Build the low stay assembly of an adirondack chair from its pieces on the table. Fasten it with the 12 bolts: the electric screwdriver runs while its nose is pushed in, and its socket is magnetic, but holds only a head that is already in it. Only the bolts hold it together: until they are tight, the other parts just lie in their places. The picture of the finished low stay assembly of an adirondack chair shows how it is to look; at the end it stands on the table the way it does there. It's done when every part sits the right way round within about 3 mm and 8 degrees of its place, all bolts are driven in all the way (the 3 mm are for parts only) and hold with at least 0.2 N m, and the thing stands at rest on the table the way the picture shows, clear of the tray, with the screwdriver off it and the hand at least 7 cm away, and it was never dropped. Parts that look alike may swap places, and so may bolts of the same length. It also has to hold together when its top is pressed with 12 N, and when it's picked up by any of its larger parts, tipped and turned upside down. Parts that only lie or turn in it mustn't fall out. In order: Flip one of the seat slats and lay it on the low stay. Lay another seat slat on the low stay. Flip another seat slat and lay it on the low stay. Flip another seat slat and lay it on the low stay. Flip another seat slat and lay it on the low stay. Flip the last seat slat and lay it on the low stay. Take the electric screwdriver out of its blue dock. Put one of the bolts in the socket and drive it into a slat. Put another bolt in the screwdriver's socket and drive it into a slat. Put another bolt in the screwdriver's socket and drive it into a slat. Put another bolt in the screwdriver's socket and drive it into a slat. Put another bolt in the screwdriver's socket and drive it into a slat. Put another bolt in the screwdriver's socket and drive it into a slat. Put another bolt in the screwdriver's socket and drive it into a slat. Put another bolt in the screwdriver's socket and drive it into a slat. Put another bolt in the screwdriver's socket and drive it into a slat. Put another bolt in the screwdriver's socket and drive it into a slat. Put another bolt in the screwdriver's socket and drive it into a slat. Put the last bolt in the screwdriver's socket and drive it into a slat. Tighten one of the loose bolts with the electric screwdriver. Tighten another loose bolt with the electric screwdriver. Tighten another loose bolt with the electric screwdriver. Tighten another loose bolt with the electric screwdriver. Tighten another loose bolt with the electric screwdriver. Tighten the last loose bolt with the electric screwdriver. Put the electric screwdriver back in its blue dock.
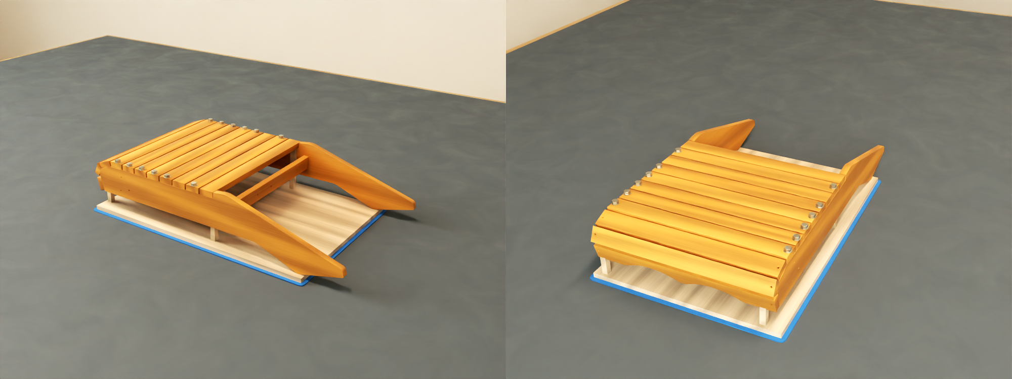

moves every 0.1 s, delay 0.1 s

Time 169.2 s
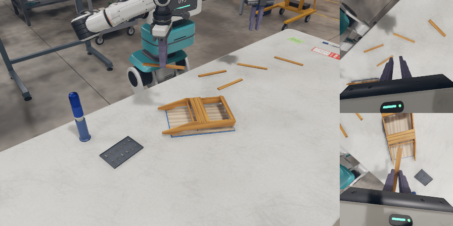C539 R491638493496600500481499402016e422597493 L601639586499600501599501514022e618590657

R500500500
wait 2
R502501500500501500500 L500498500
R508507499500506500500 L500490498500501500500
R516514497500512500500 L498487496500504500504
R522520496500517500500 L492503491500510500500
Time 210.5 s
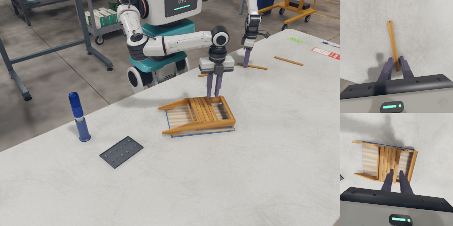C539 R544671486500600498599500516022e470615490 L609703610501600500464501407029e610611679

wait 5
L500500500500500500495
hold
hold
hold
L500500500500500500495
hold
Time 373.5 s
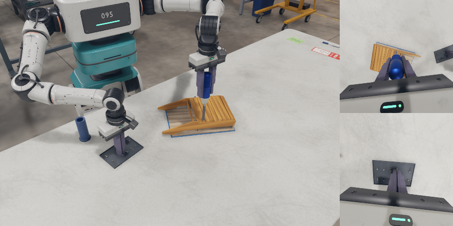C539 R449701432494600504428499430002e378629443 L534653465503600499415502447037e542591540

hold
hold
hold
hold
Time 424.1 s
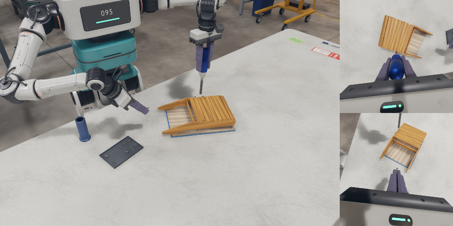C539 R475675465552580530551499414002e363633446 L531648504496600495416494446037e551595578

L454495470487514517500
L453495467485514517500
L454495468485513517500
L456494470484513516500
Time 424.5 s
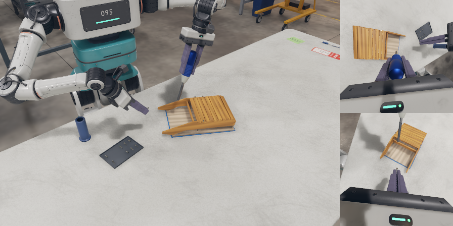C539 R475675465552580530551499414002e363633446 L511647490469592478413463469037e552598575

L462493473485511514500e500509496
L468493478487508511500
L477494483490506508500
L485496489493504506500
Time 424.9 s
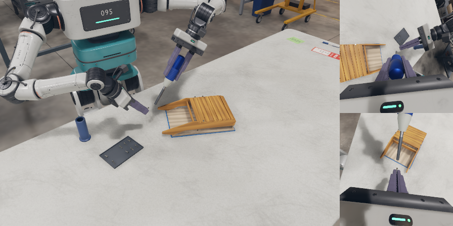C539 R475675465552580530551499414002e363633446 L497645480450580467417445489037e551602573

L493497493495502504500
hold
hold
hold
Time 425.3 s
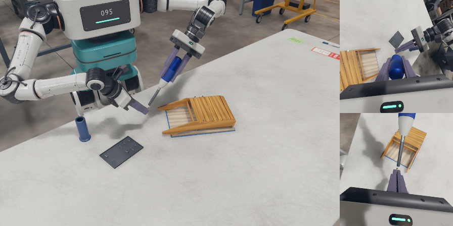C539 R475675465552580530551499414002e363633446 L495644478447577465419442493037e551603573

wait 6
L500501501
L500504502
L500505502
L499505501
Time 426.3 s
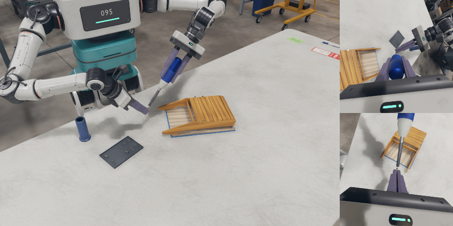C539 R475675465552580530551499414002e363633446 L495646478447577465419441493037e551603573

R500499500 L499504500
L498503499
L498502499
L499501500
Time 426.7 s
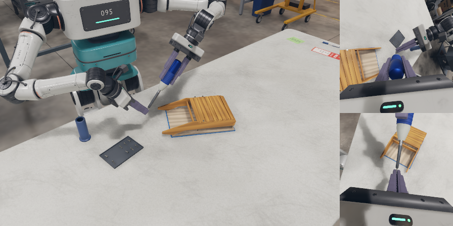C539 R475675465552580530551499414002e363633446 L494648478447577465419442493037e551604573

hold
L500501500
L501500499
L501500498
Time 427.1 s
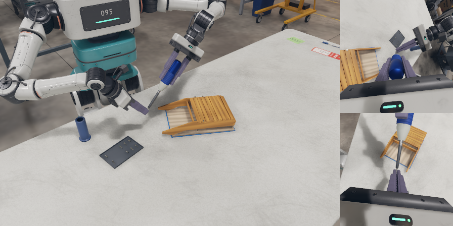C539 R475675465552580530551499414002e363633446 L495648478447577465419441493037e551604573

L499499498
L498499499
L497499500
L497500501
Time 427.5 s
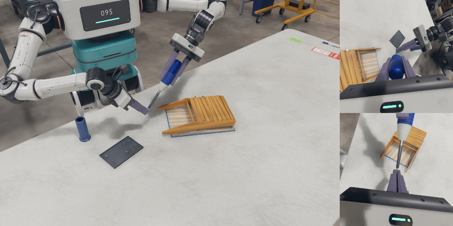C539 R475675465552580530551499414002e363633446 L494647477447577465419442493037e551604573

L498500500503497502500
L499501500507491504500
L499501499513482508500
L499501500518474511500
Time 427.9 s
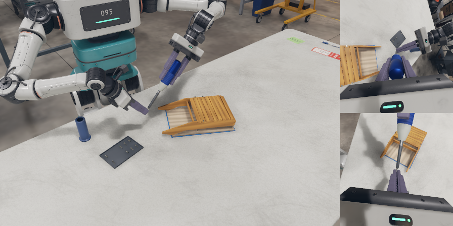C539 R475675465552580530551499414002e363633446 L494648478448578465423439481037e551604572

L499501500522469513500e500493498
L499501500525466514500
L499501500526464515500
L499501500525464515500
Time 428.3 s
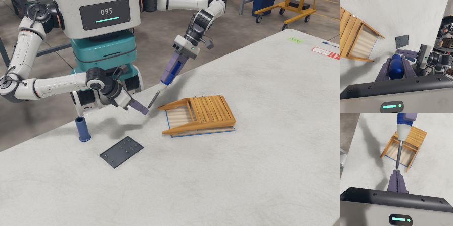C539 R475675465552580530551499414001e363633446 L494648479448579467464445425037e551601572

L499501500523467514500
L499501499521470512500
L499501499514481508500
L499501500506492503500
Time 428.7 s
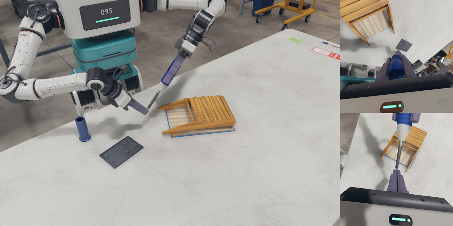C539 R475675465552580530551499414001e363633446 L493648479447579468507467406037e551600571

hold
L499501500500500500500
Le500497499
hold
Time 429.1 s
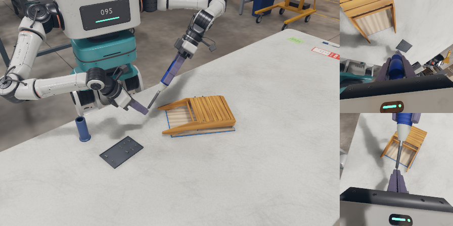C539 R475675465552580530551499414001e363633446 L493648479447579468509468406037e551600571

hold
hold
hold
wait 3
L499500502
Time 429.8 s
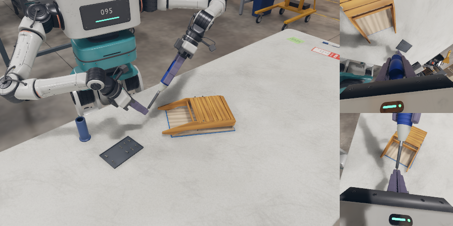C539 R475675465552580530551499414002e363632446 L493648479447579468509468406037e551599571

hold
L500501501
L501502500
L501502499
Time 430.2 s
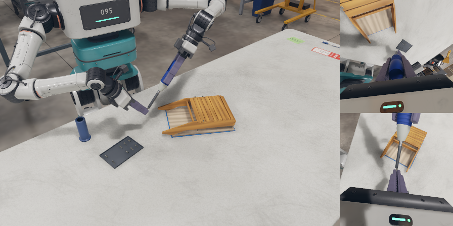C539 R475675465552580530551499414002e363632446 L493648479447579468509468406037e551599572

L501500498
R501498501 L500499498
L499499498
L497498499
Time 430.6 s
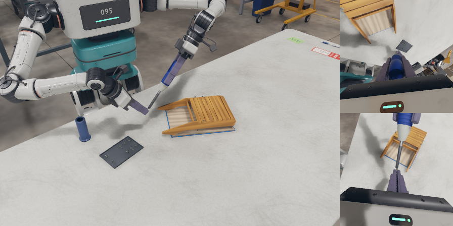C539 R475675465552580530551499414002e363632446 L493648479447579469509469405037e551599571

L496498500
L497499502
L499500502499501500500
R501498500 L500502501496505498500
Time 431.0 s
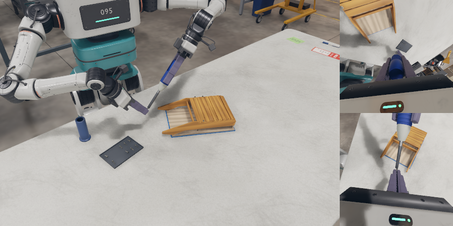C539 R475675465552580530551499414002e363633446 L493647479448579468509468406037e551599571

L500502500492512496500
L500502499486521492500
L499501499481528488500
R501499501 L499500499477532486500
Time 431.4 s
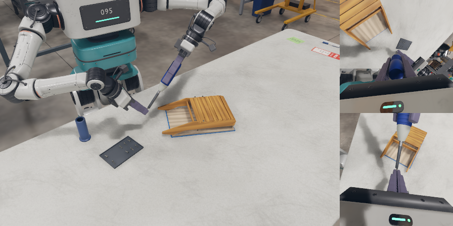C539 R475675465552580530551499414002e363632446 L494648479448579468478451416037e551601572

L498500500475535485500
R501498501 L499500500474536485500
L499500500475535486500e500503502
L499501500477533487500
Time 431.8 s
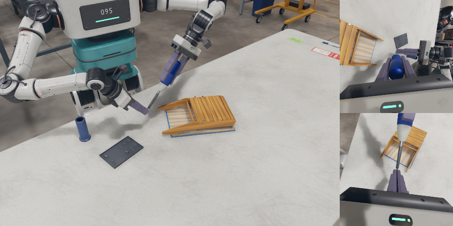C539 R475675465552580530551499414002e363633446 L494648478448578465432437463037e551603572

L498501500481527488500
L498500500489516493500
hold
L499501500
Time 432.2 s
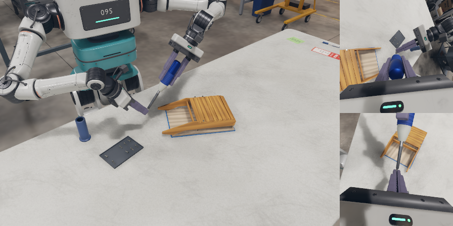C539 R475675465552580530551499414002e363633446 L494648477447577465419442493037e551604572

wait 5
L499500501
L501496502
L503493503
L503490501
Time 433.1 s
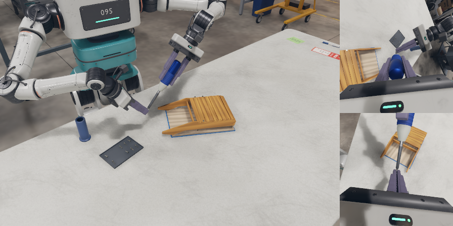C539 R475674465552580530551499414002e363633446 L494647478447577465419442493037e551604573

L502490499
hold
hold
R500501500
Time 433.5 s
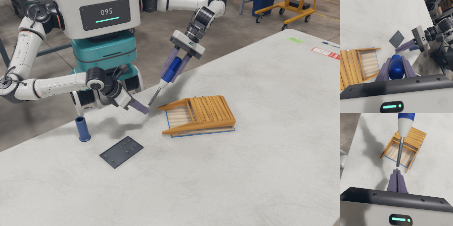C539 R475675465552580530551499414002e363633446 L495645478447577465419442493037e551603573

hold
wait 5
L500499500
L499502500
L498504499
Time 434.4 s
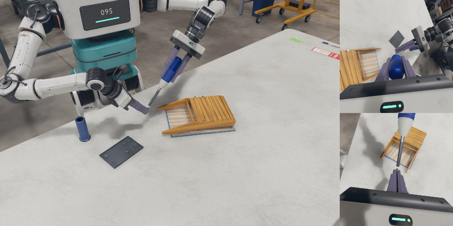C539 R475675465552580530551499414002e363633446 L495645478447577465419442493037e551603573

R499499500 L498504499
L499504499
L498503499
L498502499
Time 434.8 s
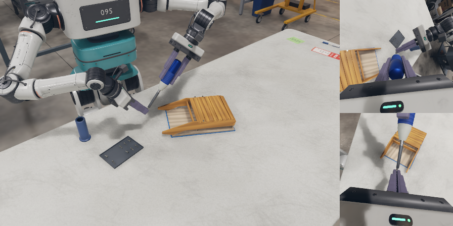C539 R475675465552580530551499414002e363633446 L494647477447577465419442493037e551604572

L499501500
L499501501
L500501501
L501501500
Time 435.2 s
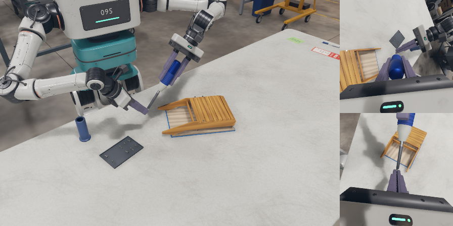C539 R474675465552580530551499414002e363633446 L494648477447577465419442493037e551604572

L501501499500500500500
L500499498
hold
L498498499
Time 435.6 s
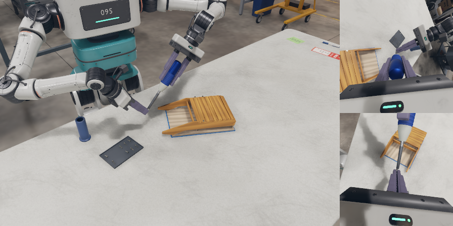C539 R475675465552580530551499414002e363633446 L494648477447577465419442493037e551604572

L497499501
L498499501501498501500
L499501500504493503500
L500501500510486506500
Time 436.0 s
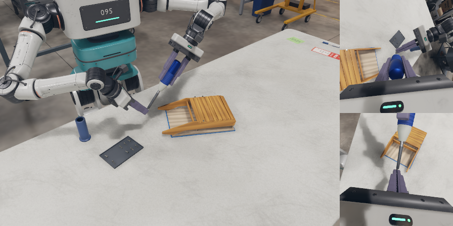C539 R475675465552580530551499414002e363633446 L494648477447577465421440488037e551604572

L500501500516477510500e500494499
L499500500521471513500
L498500500524467514500
L498500500525465515500
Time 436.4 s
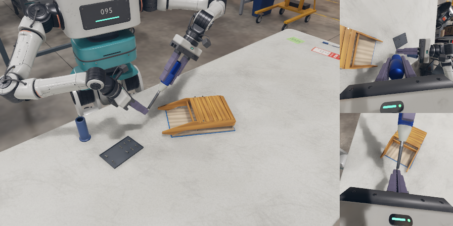C539 R474675465552580530551499414002e363632446 L494648478448578466447439441037e551602572

L498500500525465515500
L499500500524466515500
L499500499522469514500
L499501499517477510500e500494498
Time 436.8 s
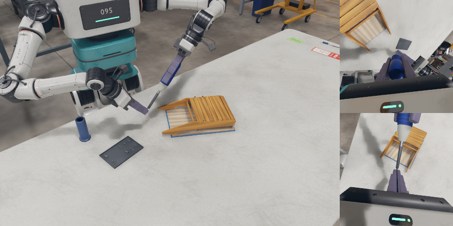C539 R474675465552580530551499414001e363632446 L493648478447579468498461408037e551601571

Re500501500 L499501500508488505500
Le500498500
hold
hold
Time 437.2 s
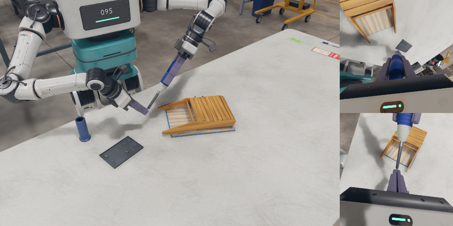C539 R475675465552580530551499414002e363633446 L493648479447579468510468406037e551600571

hold
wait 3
L498500501
L498500502
L498500502
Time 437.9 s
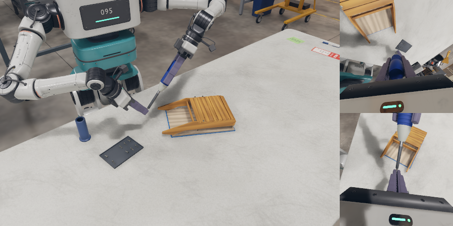C539 R474675465552580530551499414002e363632446 L493648479448579468510468406037e551600571

L499501501
L500501500
L501501498
L500500497
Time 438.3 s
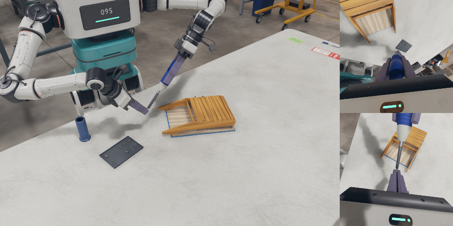C539 R475675465552580530551499414002e363633446 L493648479447579468510468406037e551600571

L499499497
L498498498
L497498499
L497499501
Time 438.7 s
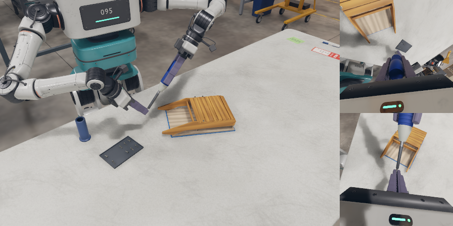C539 R475675465552580530551499414002e363632446 L493647478447579468510469406037e551600570

L497499502
L498500501498504499500
L500501500495509497500
L500501500489516493500
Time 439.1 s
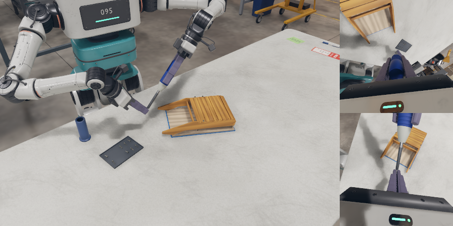C539 R475675465552580530551499414002e363633446 L493647478447579468503465407037e551600571

L500500500482525489500
L500500500478531487500e500502500
L500500500477533486500
L500500500475534485500
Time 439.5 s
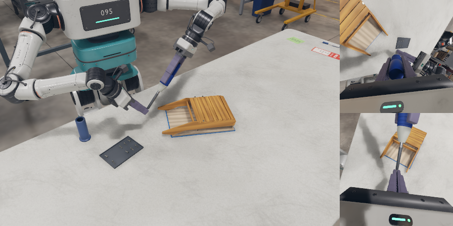C539 R475675465552580530551499414002e363633446 L493648478448578467458442430037e551602571

L500499500475535485500
L500500500476534486500
L499500500478531487500
L499499500484521491500e500500502
